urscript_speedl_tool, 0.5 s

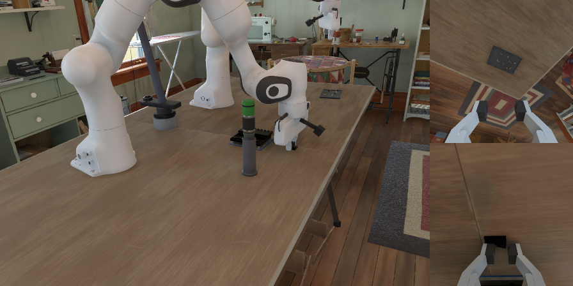R 230 476 1062, 0 100 -1, -55 -1 -83, 17. L 521 203 1677, 0 100 0, -2 0 100, 36. Camera 1251, -2 39 92, 100 6 0

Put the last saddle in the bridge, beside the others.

speedl(in_tool([0.000, -0.002, -0.033, 0.00, 0.00, 0.00]), a=5) # right
rq_move(200) # right
speedl(in_tool([0.000, 0.000, 0.000, 0.00, 0.00, 0.00]), a=5) # left
rq_move(141) # left
